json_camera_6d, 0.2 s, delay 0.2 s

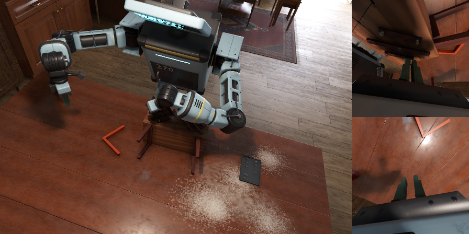R -478 -69 1082, -10 68 73, 50 67 -55, 18. L -102 -32 1174, -33 26 91, -86 31 -40, 6. Base. Camera 1019, 9 -68 -73
{"right": {"position": [-0.478, -0.069, 1.082], "rotation": [0.859, -0.311, 0.406, 0.502, 0.665, -0.552], "gripper": 0.018}, "left": {"position": [-0.102, -0.032, 1.174], "rotation": [0.384, 0.916, -0.120, -0.862, 0.308, -0.403], "gripper": 0.006}, "base": [0.000, 0.000, 0.000]}

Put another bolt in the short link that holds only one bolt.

{"right": {"position": [-0.478, -0.069, 1.082], "rotation": [0.859, -0.312, 0.406, 0.503, 0.665, -0.552], "gripper": 0.018}, "left": {"position": [-0.102, -0.029, 1.177], "rotation": [0.384, 0.916, -0.120, -0.861, 0.308, -0.404], "gripper": 0.000}, "base": [0.000, 0.000, 0.000]}
